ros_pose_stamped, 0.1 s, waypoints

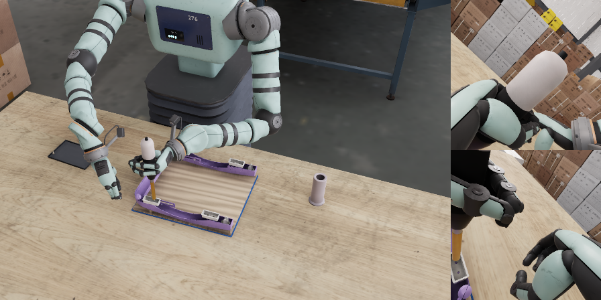R 633 42 114, -21 20 -96, 82 57 -6, 3, tips 15 28 90, 15 51 92, 5 36 62. L 596 70 199, 50 -86 0, -86 -50 7, 0, tips 13 -31 102, 17 -37 103, 4 -35 101. Base. Camera 1477 688 1132, -71 -28 -64, -37 93 1
right_pose: {position: {x: 0.6331, y: 0.0418, z: 0.1137}, orientation: {x: -0.465, y: -0.874, z: -0.038, w: 0.138}}
right_gripper: {position: 0.0027}
right_thumb: {thumb_x: 0.0148, thumb_y: 0.0281, thumb_z: 0.0903}
right_index: {index_x: 0.0149, index_y: 0.0509, index_z: 0.0921}
right_middle: {middle_x: 0.0048, middle_y: 0.0360, middle_z: 0.0622}
left_pose: {position: {x: 0.5961, y: 0.0705, z: 0.1990}, orientation: {x: 0.624, y: -0.330, z: 0.600, w: 0.375}}
left_gripper: {position: 0.0000}
left_thumb: {thumb_x: 0.0130, thumb_y: -0.0308, thumb_z: 0.1018}
left_index: {index_x: 0.0172, index_y: -0.0368, index_z: 0.1031}
left_middle: {middle_x: 0.0036, middle_y: -0.0353, middle_z: 0.1007}
base: {forward: 0.0000, left: 0.0000, turn_left: 0.000}

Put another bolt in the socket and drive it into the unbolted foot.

right_pose: {position: {x: 0.6325, y: 0.0417, z: 0.1137}, orientation: {x: -0.464, y: -0.875, z: -0.039, w: 0.136}}
right_gripper: {position: 0.0026}
right_thumb: {thumb_x: 0.0141, thumb_y: 0.0285, thumb_z: 0.0906}
right_index: {index_x: 0.0147, index_y: 0.0507, index_z: 0.0922}
right_middle: {middle_x: 0.0047, middle_y: 0.0362, middle_z: 0.0625}
left_pose: {position: {x: 0.5963, y: 0.0706, z: 0.1956}, orientation: {x: 0.626, y: -0.331, z: 0.599, w: 0.374}}
left_thumb: {thumb_x: 0.0170, thumb_y: -0.0471, thumb_z: 0.0968}
left_index: {index_x: 0.0143, index_y: -0.0145, index_z: 0.0889}
left_middle: {middle_x: 0.0037, middle_y: -0.0352, middle_z: 0.1009}
base: {forward: 0.0006, left: 0.0002, turn_left: 0.000}
